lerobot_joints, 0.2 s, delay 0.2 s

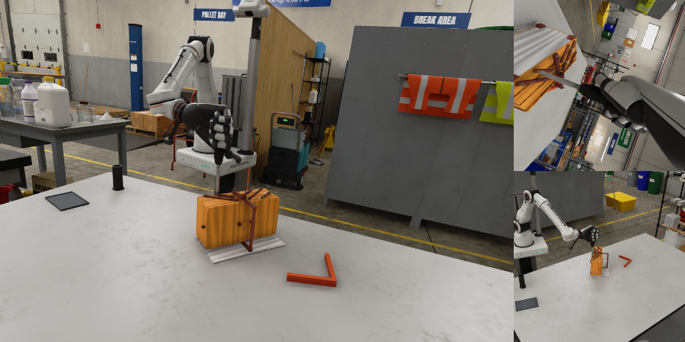R joints -27 27 97 -70 -78 4, 560 526 309, 48 82 -32, -86 51 2, 0, tips 92 136 113, 31 50 89, 8 51 79, -17 52 71, -42 62 70. Torso joints 482. Base. Camera 1173 1024 503, -81 -51 -30, -56 82 10
{"j1.pos": -27.1, "j2.pos": 26.5, "j3.pos": 97.4, "j4.pos": -69.6, "j5.pos": -78.3, "j6.pos": 3.5, "grip.pos": 0, "thumb_x.pos": 91.6, "thumb_y.pos": 135.8, "thumb_z.pos": 113.2, "index_x.pos": 31.0, "index_y.pos": 50.1, "index_z.pos": 89.2, "middle_x.pos": 8.0, "middle_y.pos": 51.4, "middle_z.pos": 78.7, "ring_x.pos": -16.9, "ring_y.pos": 52.4, "ring_z.pos": 70.6, "little_x.pos": -41.8, "little_y.pos": 62.1, "little_z.pos": 70.4, "t1.pos": 482.1, "forward.pos": 0.0, "left.pos": 0.0, "turn_left.pos": 0.0}

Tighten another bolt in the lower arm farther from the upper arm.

{"j1.pos": -27.1, "j2.pos": 26.6, "j3.pos": 97.1, "j4.pos": -70.0, "j5.pos": -78.2, "j6.pos": 4.1, "grip.pos": 0, "thumb_x.pos": 90.9, "thumb_y.pos": 135.3, "thumb_z.pos": 113.4, "index_x.pos": 31.1, "index_y.pos": 50.5, "index_z.pos": 86.6, "middle_x.pos": 7.7, "middle_y.pos": 53.8, "middle_z.pos": 78.9, "ring_x.pos": -17.0, "ring_y.pos": 54.6, "ring_z.pos": 68.7, "little_x.pos": -41.9, "little_y.pos": 63.0, "little_z.pos": 69.9, "t1.pos": 482.2, "forward.pos": 0.0, "left.pos": 0.1, "turn_left.pos": 0.0}
